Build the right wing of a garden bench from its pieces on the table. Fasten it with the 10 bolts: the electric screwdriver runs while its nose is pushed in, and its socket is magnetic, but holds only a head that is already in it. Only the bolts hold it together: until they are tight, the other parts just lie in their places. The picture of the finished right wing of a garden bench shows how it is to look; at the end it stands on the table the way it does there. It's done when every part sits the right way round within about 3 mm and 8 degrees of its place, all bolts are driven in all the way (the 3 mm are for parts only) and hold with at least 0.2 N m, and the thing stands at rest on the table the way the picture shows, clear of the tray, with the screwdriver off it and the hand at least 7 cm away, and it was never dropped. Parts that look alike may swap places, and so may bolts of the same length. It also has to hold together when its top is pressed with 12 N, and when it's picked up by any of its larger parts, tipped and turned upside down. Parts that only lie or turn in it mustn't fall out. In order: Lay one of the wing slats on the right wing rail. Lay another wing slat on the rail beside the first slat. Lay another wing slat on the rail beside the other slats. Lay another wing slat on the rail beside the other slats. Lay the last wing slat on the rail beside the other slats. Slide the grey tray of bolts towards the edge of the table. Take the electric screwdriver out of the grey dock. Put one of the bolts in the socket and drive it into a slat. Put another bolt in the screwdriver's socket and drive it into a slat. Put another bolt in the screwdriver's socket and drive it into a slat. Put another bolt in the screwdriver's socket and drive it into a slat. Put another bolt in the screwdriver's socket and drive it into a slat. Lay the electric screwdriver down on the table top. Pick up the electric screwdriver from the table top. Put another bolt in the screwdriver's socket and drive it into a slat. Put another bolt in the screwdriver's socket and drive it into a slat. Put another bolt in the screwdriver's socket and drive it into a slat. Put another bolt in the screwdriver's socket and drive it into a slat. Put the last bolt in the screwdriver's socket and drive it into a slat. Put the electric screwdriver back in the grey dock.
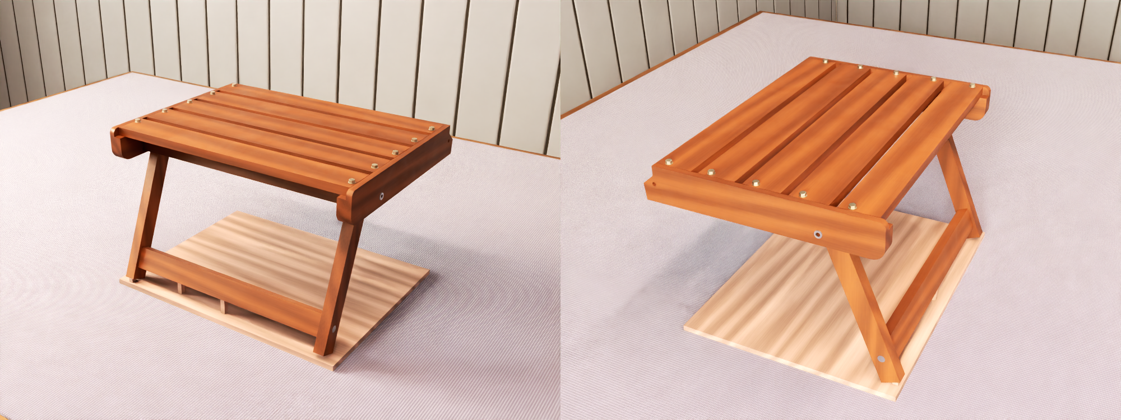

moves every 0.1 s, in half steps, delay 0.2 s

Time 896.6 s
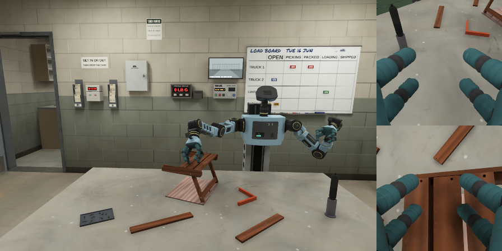C510 R504598537491574434411524539039t518472631i519528631m481528631r481472631e550577635 L711581591430534437433500574046t519531631i519469631m481469631r481531631e755626668

hold
hold
R502502504
R503504503
R503506503
R502506506
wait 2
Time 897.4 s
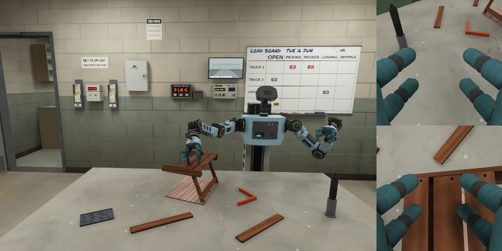C510 R504599537491574434411524539039t518472631i519528631m481528631r481472631e550579635 L711581591430534437433500574046t519531631i519469631m481469631r481531631e755626668

hold
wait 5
R501500502
hold
R501502502
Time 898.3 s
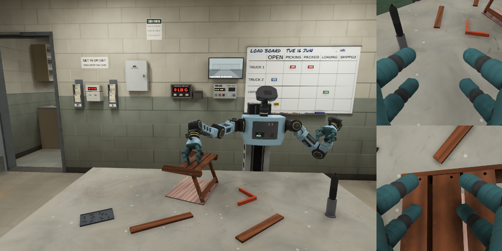C510 R504599537491574434411524539039t518472631i519528631m481527631r481472631e549579636 L711581591430534437433500574046t519531631i519469631m481469631r481531631e755626668

hold
Rm500502500
R500500504
hold
R498500505
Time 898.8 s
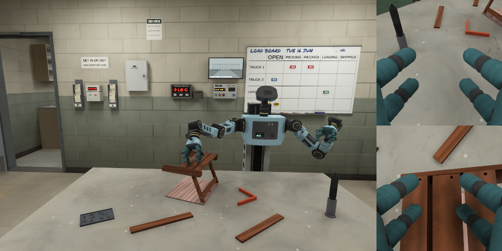C510 R504600537491574434411524539039t518472631i519528631m481527631r481472631e549579636 L711581591430534437433500574046t519531631i519469631m481469631r481531631e755626668

hold
R498500505
hold
R500500504m500501500
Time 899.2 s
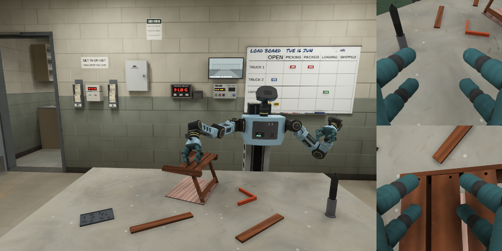C510 R504600537491574434411524539039t518472631i519528631m481528631r481472631e549579636 L711581591430534437433500574046t519531631i519469631m481469631r481531631e755626668

R500500504
hold
Rm500501501
hold
hold
hold
hold
Rm500502500
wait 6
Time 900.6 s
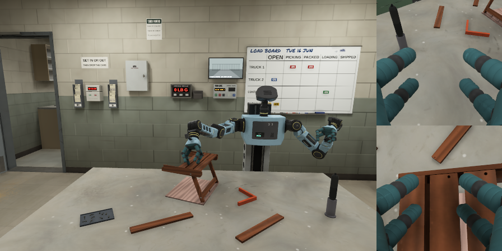C510 R504600537491574434411524539039t518472631i519528631m481527631r481472631e549579636 L711581591430534437433500574046t519531631i519469631m481469631r481531631e755626668

R501498502
R503494501
R505488502
R505480502m500501500
R504472505t500499500i500501500
R503470512494500502500e502518499
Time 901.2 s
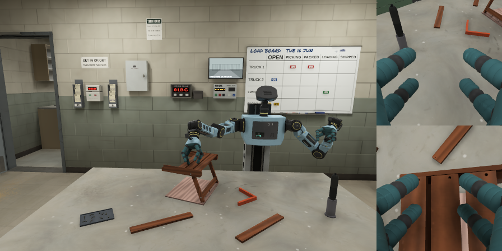C510 R504598537491574434411524539039t518472631i519528631m481529631r481472631e549578636 L711581591430534437433500574046t519531631i519469631m481469631r481531631e755626668

R505470522490500506500i500502500m500501500r500499500 Le500500500
R505476539484502513500t500499500r500498500
R505482554478502520500t500499500
R508492570473502524500t500498500i500502500m500502500r500498500
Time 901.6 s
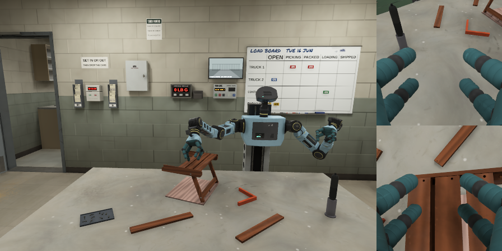C510 R504594539490572431411523538041t518471631i519529631m481529631r481472631e549582636 L712581591430534437433500574046t519531631i519469631m481469631r481531631e755626668

R509496579470502526500i500501500m500501500
R511498582468504528500i500502500m500502500r500498500
R511498582467504531500i500501500m500501500
R512498582467504531500r500499500
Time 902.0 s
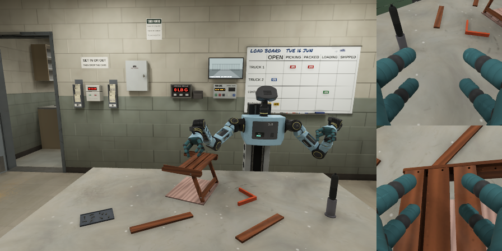C510 R505592552477555420408515537044t518470631i519530631m481530631r481470631e545609650 L711581591430534437433500574046t519531631i519469631m481469631r481531631e755626668

R510498580469506530500
R510498576470506528500
R507498569474506526500
R505498554481504521500
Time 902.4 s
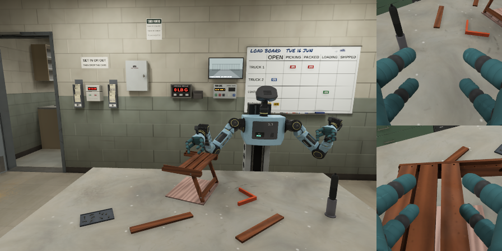C510 R507591565466534412408506538045t518469631i519531631m481531631r481469631e546625665 L711581592430534437433500574046t519531631i519469631m481469631r481531631e755626668

R504498540486504514500
R504498524490502508500
R501500513
hold
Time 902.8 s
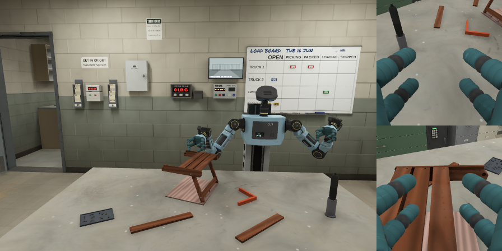C510 R508591572462522410408501540045t518469631i519531631m481531631r481469631e550631673 L711581591430534437433500574046t519531631i519469631m481469631r481531631e755626668

hold
hold
hold
hold
hold
R501498502
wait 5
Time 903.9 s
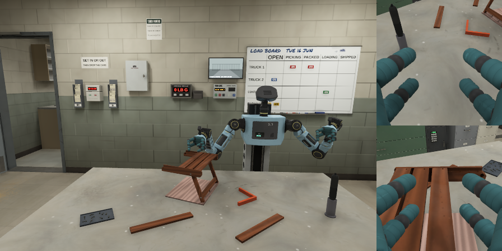C510 R507591573461521410408500540045t518469631i519531631m481531631r481469631e550632674 L711581591430534437433500574046t519531631i519469631m481469631r481531631e755626668

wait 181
R503498503
R509498505501496502500
R522496510503490501500
R536492518504482500500
R553490523506476500500
R568488528508468499500
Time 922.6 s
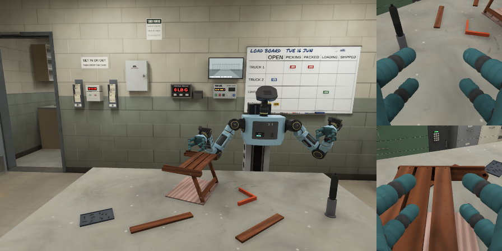C510 R511591574466522409406500535045t518469631i519531631m481531631r481469631e550632676 L711581591430534437433500574046t519531631i519469631m481469631r481531631e755626668

R578486532511462500500
R586484535511456500500
R590484538509454501500
R592484538509454501500
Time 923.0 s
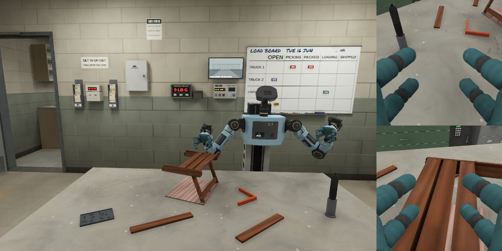C510 R523589579484527405401498516045t518469631i519531631m481531631r481469631e548631680 L711581591430534437433500574046t519531631i519469631m481469631r481531631e755626668

R591484536509454501500
R591482536506454500500
R591482536506454500500
R592482538506454500500
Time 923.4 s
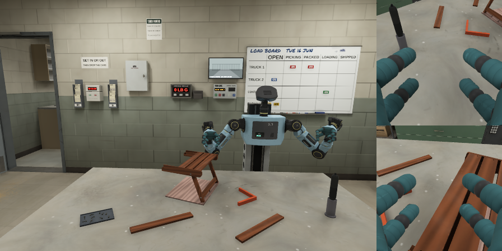C510 R539586585509531405401498490045t518469631i519531631m481531631r481469631e546630681 L711581591430534437433500574046t519531631i519469631m481469631r481531631e755626668

R589484537504454500500
R589484537504454498500
R589484537504454498500
R588484535503454497500
